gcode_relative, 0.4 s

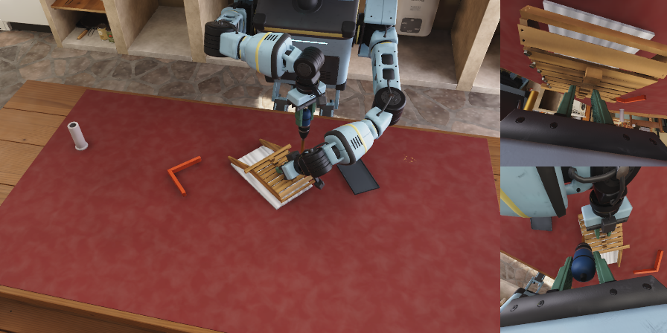R 487 55 287, 0 0 -100, 76 -65 0, 36. L 536 2 103, -45 -55 -70, 77 -64 0, 30. Base. Camera 1561 153 1241, -65 -17 -74, -22 97 -3

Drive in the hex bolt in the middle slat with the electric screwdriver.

T1 G91 G1 X0.0 Y0.0 Z0.0 A0.0 B0.0 C0.0 S26.4
T2 G91 G1 X0.0 Y0.0 Z0.0 A-0.1 B-0.1 C0.0 S7.1
